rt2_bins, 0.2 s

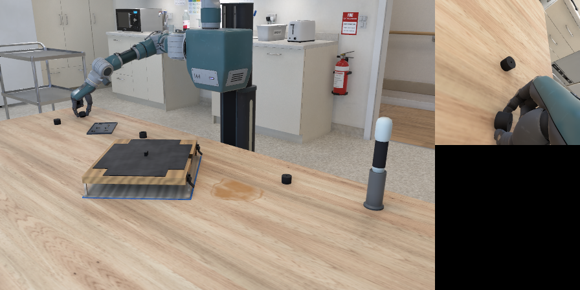R 315 -549 22, -5 -19 -98, 97 -23 -1, 12, tips 15 28 124, 15 65 125, 7 45 63, -10 41 57, -21 41 51. Base. Camera 1149 1107 472, -67 -66 -32, -70 71 -1

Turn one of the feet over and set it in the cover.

0 128 128 128 157 120 126 255 128 128 128 128 128 128 128 128 128 128 128 128 128 128 128 128 128 128
